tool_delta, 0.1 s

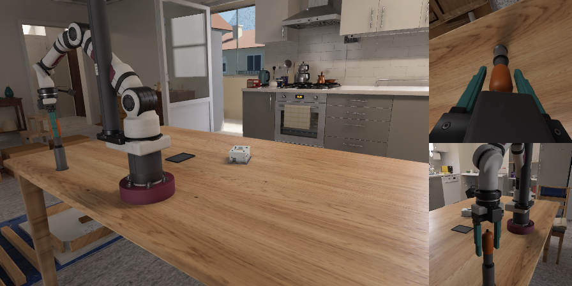R -632 220 1097, 2 100 2, -43 -1 90, 52. Camera 372, -1 25 97, 100 3 0

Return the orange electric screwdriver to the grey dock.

R499500483501501500500
